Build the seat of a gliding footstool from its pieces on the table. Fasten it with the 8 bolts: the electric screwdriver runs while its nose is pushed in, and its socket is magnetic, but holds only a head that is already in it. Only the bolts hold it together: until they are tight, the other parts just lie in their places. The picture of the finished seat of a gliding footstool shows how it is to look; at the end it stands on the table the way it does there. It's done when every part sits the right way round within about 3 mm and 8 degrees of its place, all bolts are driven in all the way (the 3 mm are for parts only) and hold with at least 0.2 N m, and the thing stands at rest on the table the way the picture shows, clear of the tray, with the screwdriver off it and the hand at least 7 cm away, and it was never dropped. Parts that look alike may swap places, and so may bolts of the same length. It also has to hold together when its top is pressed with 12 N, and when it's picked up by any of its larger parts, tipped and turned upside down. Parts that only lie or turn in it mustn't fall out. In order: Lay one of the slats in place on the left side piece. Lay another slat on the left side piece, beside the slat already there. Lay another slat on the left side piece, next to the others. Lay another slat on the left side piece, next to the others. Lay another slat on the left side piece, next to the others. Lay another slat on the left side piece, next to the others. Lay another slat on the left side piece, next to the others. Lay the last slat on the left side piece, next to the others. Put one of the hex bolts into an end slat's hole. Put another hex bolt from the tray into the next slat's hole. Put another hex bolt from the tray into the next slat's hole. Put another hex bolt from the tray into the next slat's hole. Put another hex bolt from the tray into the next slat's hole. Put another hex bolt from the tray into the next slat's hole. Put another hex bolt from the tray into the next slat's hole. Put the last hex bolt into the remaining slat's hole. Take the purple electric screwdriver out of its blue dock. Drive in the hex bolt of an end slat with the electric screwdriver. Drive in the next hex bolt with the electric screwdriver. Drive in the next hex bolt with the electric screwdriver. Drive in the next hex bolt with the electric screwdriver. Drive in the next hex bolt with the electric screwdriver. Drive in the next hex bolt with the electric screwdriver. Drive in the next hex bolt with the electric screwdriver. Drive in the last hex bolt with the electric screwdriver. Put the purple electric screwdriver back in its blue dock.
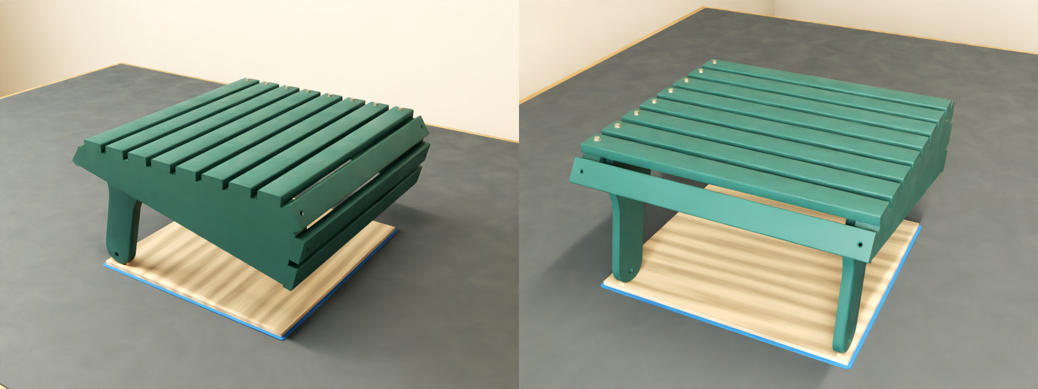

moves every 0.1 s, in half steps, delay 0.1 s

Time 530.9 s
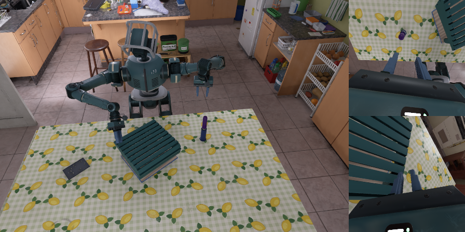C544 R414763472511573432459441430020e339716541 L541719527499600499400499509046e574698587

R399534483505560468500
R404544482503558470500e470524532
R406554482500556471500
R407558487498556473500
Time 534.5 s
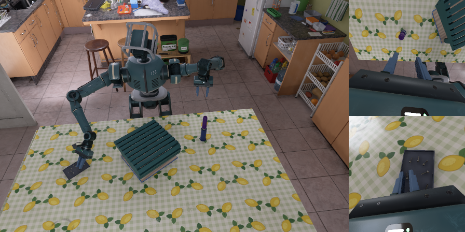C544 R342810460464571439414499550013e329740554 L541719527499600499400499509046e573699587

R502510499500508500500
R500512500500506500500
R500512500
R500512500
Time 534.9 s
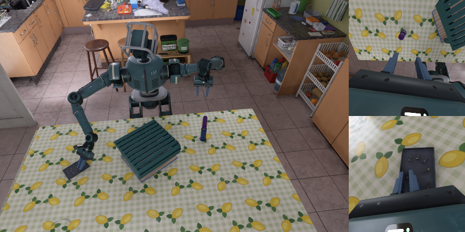C544 R342812460461571441417499555013e331742552 L541719527499600499400499509046e573699587

R500510500
R500500500
hold
hold
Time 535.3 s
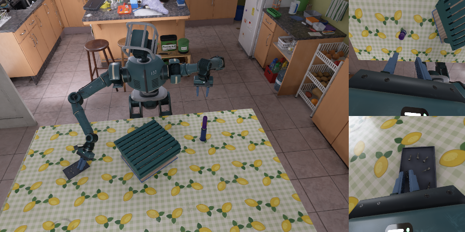C544 R342812460461571441417499555013e331742551 L541719527499600499400499509046e573699587

hold
hold
hold
R500500500500500500487
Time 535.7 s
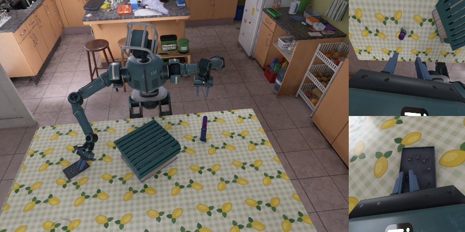C544 R342812460461571441417499555013e331742551 L541719527499600499400499509046e573699587

hold
hold
hold
hold
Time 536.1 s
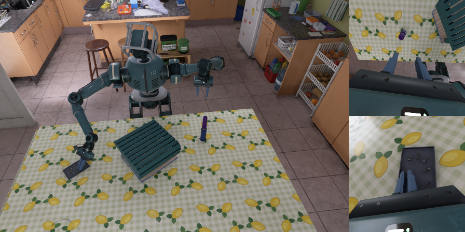C544 R342812460461571441417499555006e331742551 L541719527499600499400499509046e573699587

hold
hold
hold
hold
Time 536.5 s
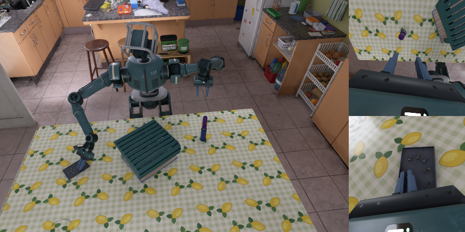C544 R342812460461571441417499555006e331742551 L541719527499600499400499509046e573699587

hold
hold
hold
hold
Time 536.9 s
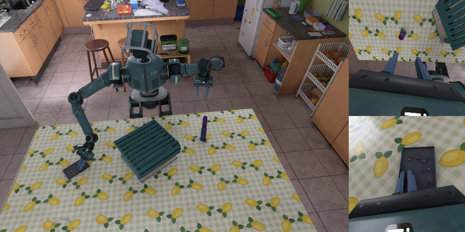C544 R342812460461571441417499555006e331742551 L541719527499600499400499509046e573699587

hold
hold
hold
hold
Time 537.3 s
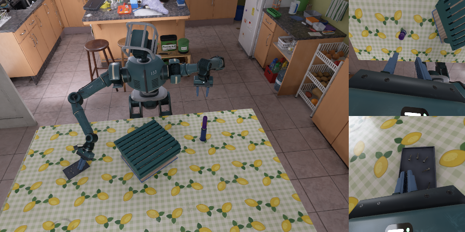C544 R342812460461571441417499555006e331742551 L541719527499600499400499509046e573699587

hold
hold
hold
hold
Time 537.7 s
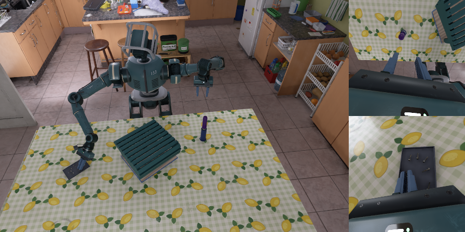C544 R342812460461571441417499555006e331742551 L541719527499600499400499509046e573699587

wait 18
R500498500
R502482500
R508462502502498500500
R526448504505490505500
R546442506509478512500
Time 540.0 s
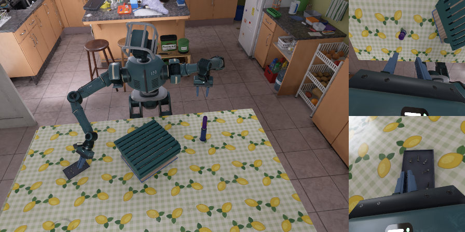C544 R343807460461571441416498554006e330741552 L541719527499600499400499509046e573699587

R565436511514468520500
R577430514515460522500
R581428515515458522500e505466489
R579430514515458524500
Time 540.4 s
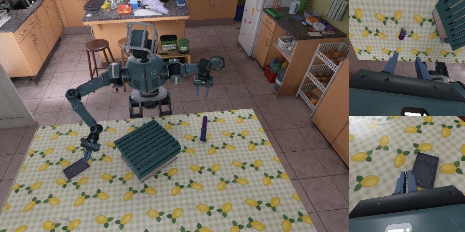C544 R358792463466572439406481529006e329735552 L541719527499600499400499509046e573699587

R581430513515458526500
R583430513515456526500
R587436514515454526500
R589446514514452528500e530464468
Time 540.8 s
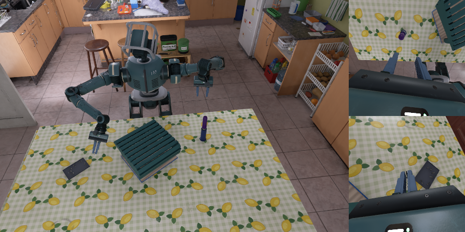C544 R377777465473573437408461495006e332729548 L541719527499600499400499509046e573699587

R593452513514450530500 Le500502500
R599454515513448532500e543464463
R601460517513446534500
R601462517511444533500
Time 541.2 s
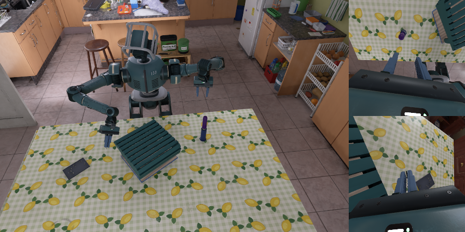C544 R399767469480573435429444458006e339722540 L541719527499600499400499509046e573699587

R600478521510442535500
R601486523510442537500
R603494524510442537500e567470466
R604498522508440537500
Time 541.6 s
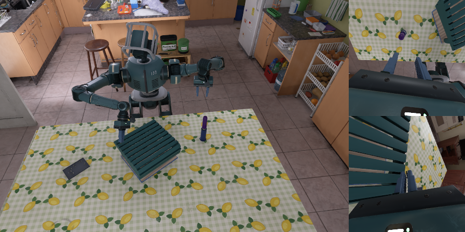C544 R422762474488574434472434430006e352715533 L541719527499600499400499509046e573699587

R602500521506440536500
R598500521504442538500
R596498520504442538500
R596498520504440538500
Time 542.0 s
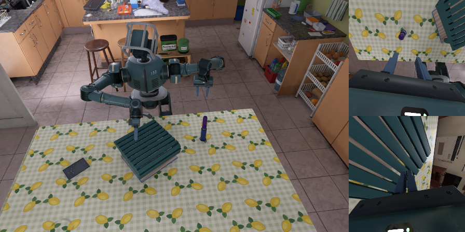C544 R444763479496575434524436427006e368710526 L541719527499600499400499509046e573699587

R596494520502440537500
R596492520502440537500
R598494519502442537500
R597496516499442539500
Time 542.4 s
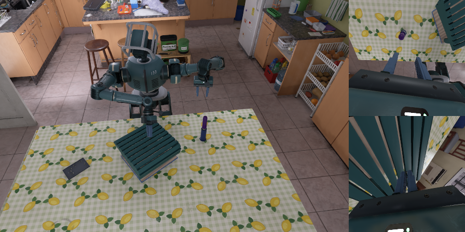C544 R465762485504576436570452447006e385706524 L541719527499600499400499509046e573699587

R595496516497440538500
R593496515497440538500
R587498516498442536500
R578502518498448534500
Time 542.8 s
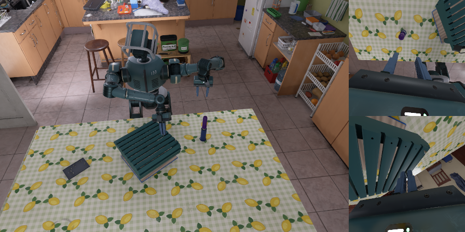C544 R485762489509577437596477485006e404704526 L541719527499600499400499509046e573699587

R556512515496462526500
R537522510496476516500
R518530504499488506500
R506530501
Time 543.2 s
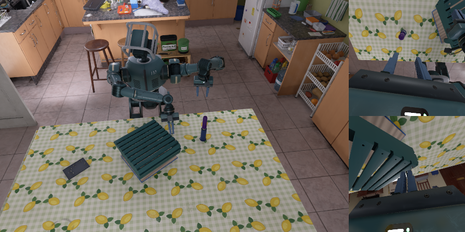C544 R496765492512578439599494511006e416705529 L541719527499600499400499509046e573699587

R502520500
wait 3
R498500500
hold
hold
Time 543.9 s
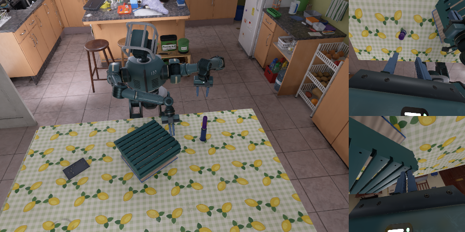C544 R496769492512578439599493511006e417708528 L541719527499600499400499509046e573699587

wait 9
R500502500
R498506501
R498510501501500502500
R498510500
R498510500
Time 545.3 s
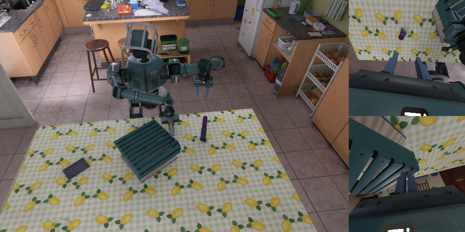C544 R496770492512578439599494511006e417708528 L541719527499600499400499509046e573699587

R500510500
R500510500
R500510502
R501510502
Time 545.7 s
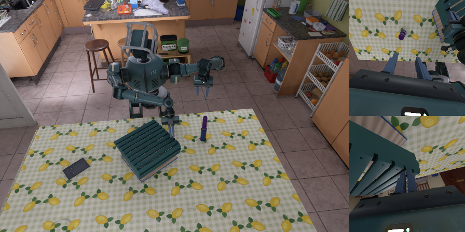C544 R496772492511578439599494511006e417709528 L541719527499600499400499509046e573699587

R500500500500500500500
hold
hold
hold
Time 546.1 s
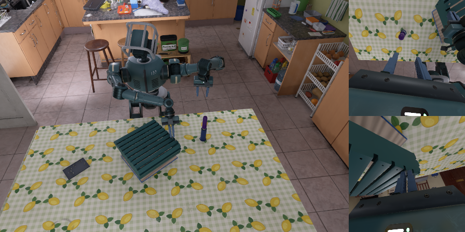C544 R496772492511578439599494511006e417709528 L541719527499600499400499509046e573699587

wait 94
R500500500500500500514
R500500502500500500508
hold
R500500500
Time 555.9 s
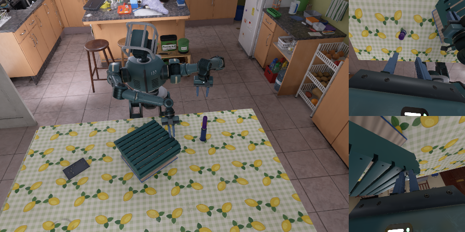C544 R496772492511578439599494511014e417709528 L541719527499600499400499509046e573699587

R500498500
R496484507
R491468514500502498506
R472468508502514490500
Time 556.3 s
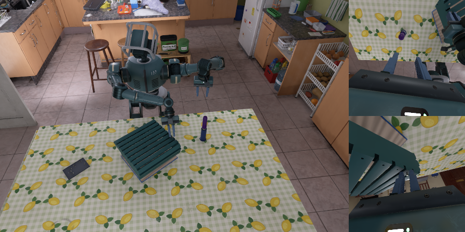C544 R495771493511578439599494511014e416708528 L541719527499600499400499509046e573699587

R451478497504530481500
R431488486505544470500
R421494480504552466500
R415498476504556464500
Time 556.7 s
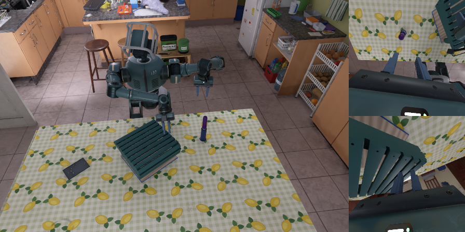C544 R486765492510578439598480491020e407705526 L541719527499600499400499509046e573699587

R415500476504558464500
R413498476504560464500
R411498475502560464500
R409500477500558465500
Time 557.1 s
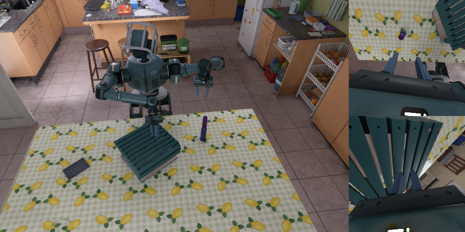C544 R468764487505578438575456451020e390706524 L541719527499600499400499509046e573699587

R409502477499558467500
R409502477499560467500
R407502476499560467500
R405500478497560467500
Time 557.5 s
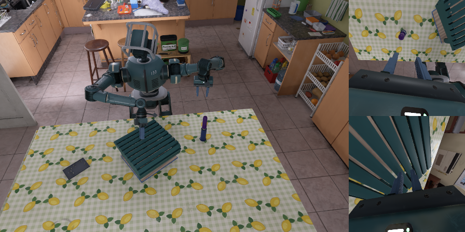C544 R448764481497578437533441426020e373709525 L541719527499600499400499509046e573699587

R405496476497560469500
R405498476495560468500
R405504478495560470500e441514523
R403508478493562470500
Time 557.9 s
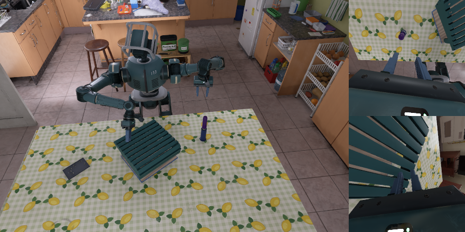C544 R427763475488578439482438424020e358713529 L541719527499600499400499509046e573699587

R403512478490562471500
R403522478490560473500
R405530476490562473500
R403536476487562475500
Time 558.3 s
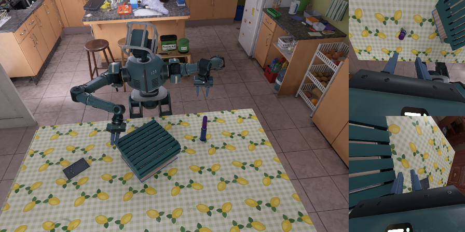C544 R405766469478578441438443447020e347718535 L541719527499600499400499509046e573698587

R403538476485562476500e468524523
R405542478483560476500
R408546479483558478500
R412548480482558479500
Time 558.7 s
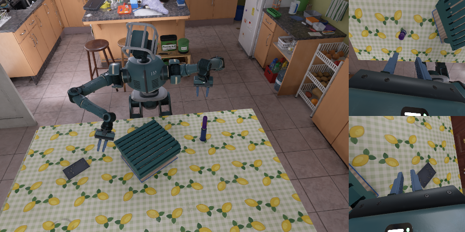C544 R383774464467578446412454489020e340724540 L541719527499600499400499509046e573699587

R412548480482558481500
R412548480479556483500e494522507
R410550479477556484500
R408552481476554486500
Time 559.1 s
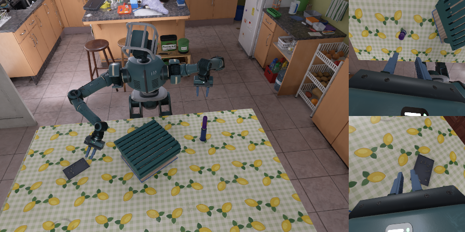C544 R363785460456576453411470534020e337731542 L541719527499600499400499509046e573699587

R408556481476554488500
R410552479474554490500
R417548479474552490500
R436544483479540493500
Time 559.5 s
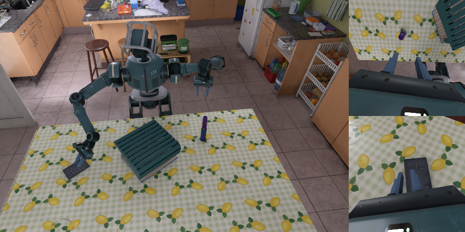C544 R342796456444573460432487572020e339737542 L541719527499600499400499509046e574698587

R459544491484526496500
R481540496492512498500
R494536499
R502522499
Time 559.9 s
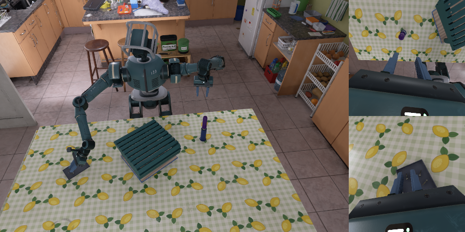C544 R331806454439571464449499586020e343743540 L541719527499600499400499509046e574698587

R502508500500500500500
hold
hold
hold
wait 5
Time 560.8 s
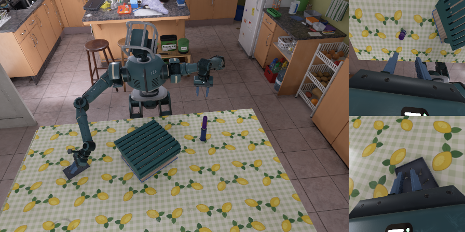C544 R331809454439571464449499586020e344745540 L541719527499600499400499509046e574698587

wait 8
R500500500500500500493
R501502496
R504506493
R506510493
R503510495500498498500
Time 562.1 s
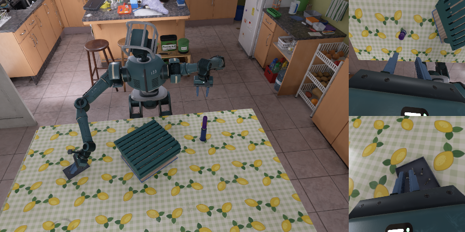C544 R332810453439571464449499586013e344745539 L541719527499600499400499509046e574698587

R501510496
R500510498
R502512500
R500512500
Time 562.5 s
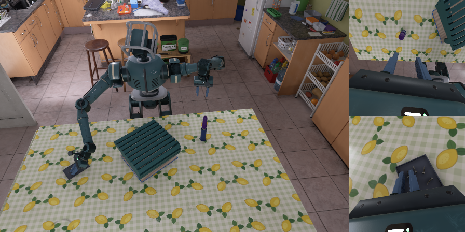C544 R332812452440571464448499586013e346746539 L541719527499600499400499509046e574698587

hold
R502500500
hold
hold
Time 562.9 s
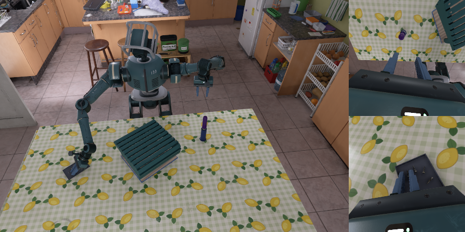C544 R332812452440571464448499586013e346747538 L541719527499600499400499509046e574698587

hold
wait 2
R500500500500500500487
hold
hold
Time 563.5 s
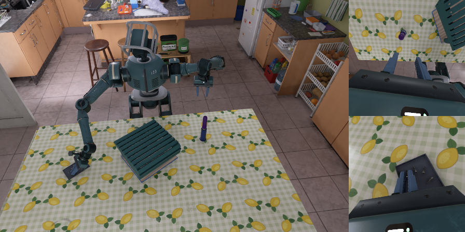C544 R332812452440571464448499586007e346747538 L541719527499600499400499509046e574698587

hold
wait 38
R500492500
R500474498
R508460500504494501500
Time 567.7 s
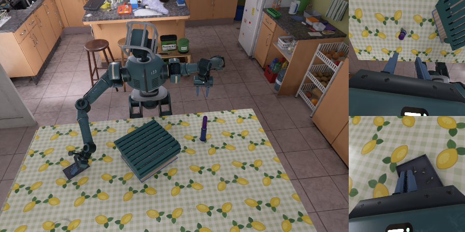C544 R332811452440571464448499586006e346746539 L541719527499600499400499509046e574698587

R529454507511482505500
R555450513519470508500
R574448519524460510500
R583444523528452511500
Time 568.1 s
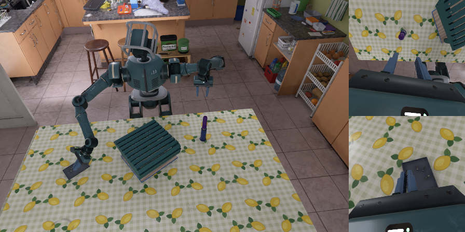C544 R341801454443572461435489575006e342741540 L541719527499600499400499509046e574698587

R583440523528450513500
R583442523527450515500
R582446525527448516500
R582448525525448516500e504464493
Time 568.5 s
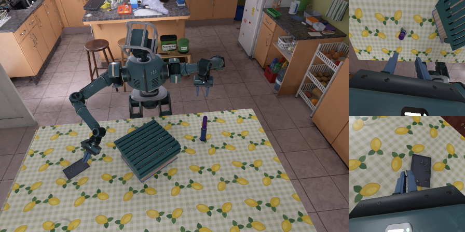C544 R360788458451575456415469541006e339734541 L541719527499600499400499509046e574698587

R584448526525448516500
R587448524525446518500
R585448524522446519500
R583448523520446521500
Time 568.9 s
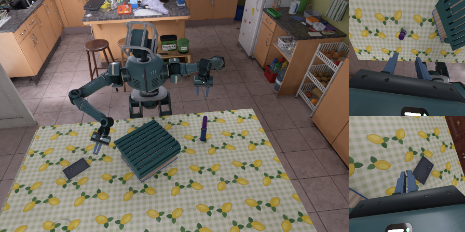C544 R379777464459578452412453498006e341727539 L541719527499600499400499509046e573698587

R582448525520444521500
R586452526519442523500
R588458527519442525500
R589468525518442527500e542466477
